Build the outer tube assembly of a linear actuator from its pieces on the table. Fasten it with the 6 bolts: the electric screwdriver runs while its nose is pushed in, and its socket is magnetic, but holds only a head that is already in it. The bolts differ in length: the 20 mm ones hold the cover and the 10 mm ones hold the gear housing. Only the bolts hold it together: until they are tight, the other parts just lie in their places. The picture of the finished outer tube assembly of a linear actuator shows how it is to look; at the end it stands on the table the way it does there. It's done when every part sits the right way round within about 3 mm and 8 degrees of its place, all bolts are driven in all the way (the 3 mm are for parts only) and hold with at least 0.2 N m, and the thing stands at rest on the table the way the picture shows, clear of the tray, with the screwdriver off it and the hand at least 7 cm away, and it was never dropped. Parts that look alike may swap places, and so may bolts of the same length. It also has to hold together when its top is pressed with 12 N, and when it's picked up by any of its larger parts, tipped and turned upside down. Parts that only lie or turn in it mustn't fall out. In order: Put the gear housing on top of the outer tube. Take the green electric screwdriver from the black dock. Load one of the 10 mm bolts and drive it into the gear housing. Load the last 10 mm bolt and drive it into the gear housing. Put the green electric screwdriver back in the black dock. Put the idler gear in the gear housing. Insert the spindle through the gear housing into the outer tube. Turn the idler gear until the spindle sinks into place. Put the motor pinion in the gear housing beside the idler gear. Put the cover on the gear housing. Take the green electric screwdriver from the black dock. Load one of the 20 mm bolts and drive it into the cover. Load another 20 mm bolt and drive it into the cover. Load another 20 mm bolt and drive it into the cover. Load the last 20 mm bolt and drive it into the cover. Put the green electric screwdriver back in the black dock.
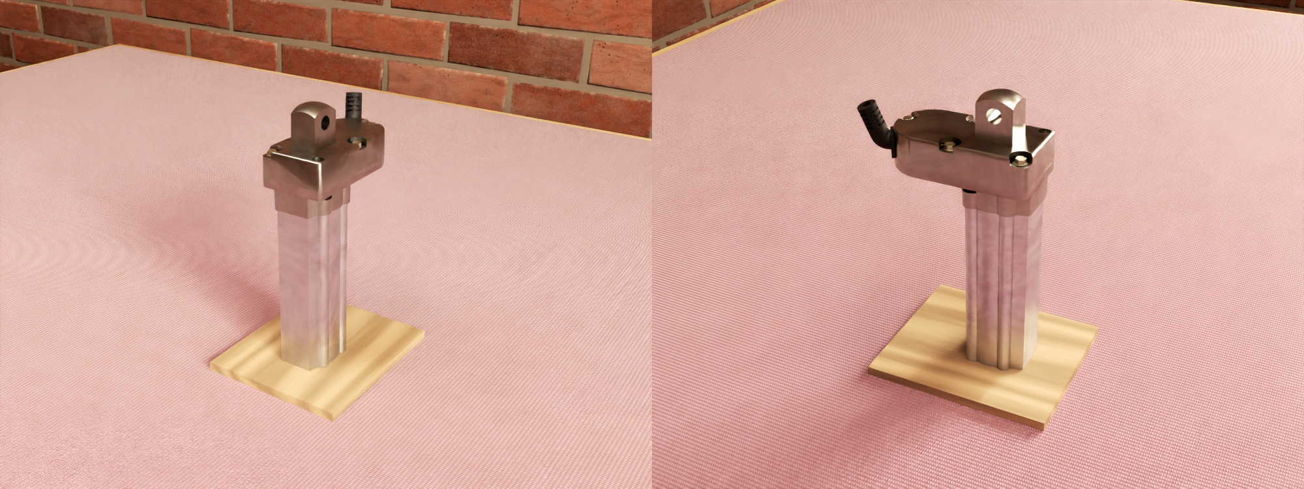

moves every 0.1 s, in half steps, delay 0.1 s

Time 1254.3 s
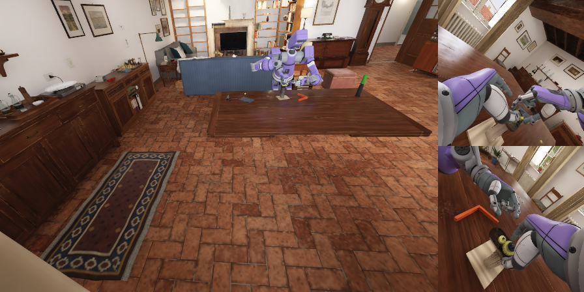C536 R664667737500600499557499418027t515518624i515578625m506544572r490540564e596634807 L683659731406513533533502594024t515480624i515426625m506456575r490460566e781678794

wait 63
Rt500501500i500499500
Rt500504500i500496500
Ri500496500
Rt500504500i500496500
Rt500503500i500496500
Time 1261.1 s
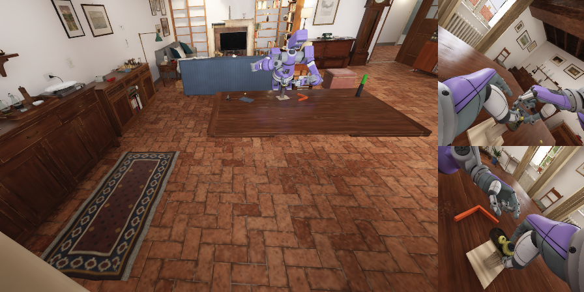C536 R664667737500600499558499418023t515521624i515573625m506543574r490541566e596634807 L683659731406513533533502594024t515480624i515426625m506456575r490460566e781678794

Rt500503500i500501500
Rt500503500i500501500
R500500500t500501500i500497500
Rt500504499i501493499m500500498r500500498
Rm500500497r500500497
Rm500500497
Rm500500497r500500497
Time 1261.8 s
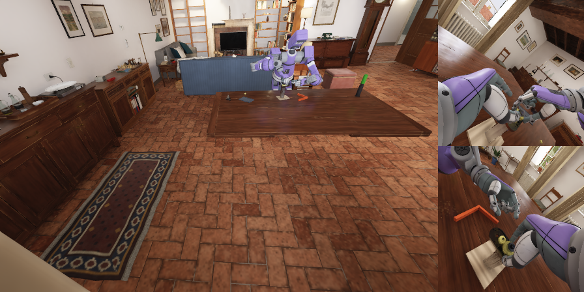C536 R664667737500600499557499418021t516522624i515572626m507543572r490541564e596634807 L683659731406513533533502594024t515480624i515426625m506456575r490460566e781678794

Rm500500497r500500497
R500500500501502502500m500500497
R500500500501504502500m500500497r500501498
R500500500500506500500
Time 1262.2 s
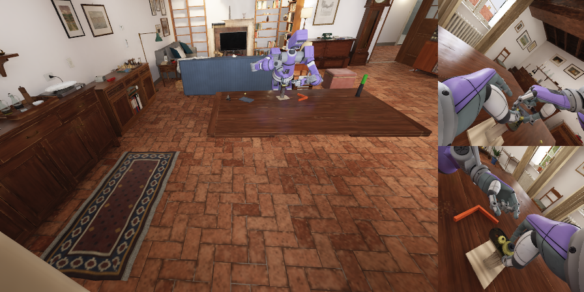C536 R664667737500600500557500418021t516522624i515572625m507544568r490541560e596634806 L683659731406513533533502594024t515480624i515426625m506456575r490460566e781678794

R500500500500508500500i500494499r500501499
R498500501500508500500
R500500500500508500500t500503500i500495499m500501500
R500502500500510500500
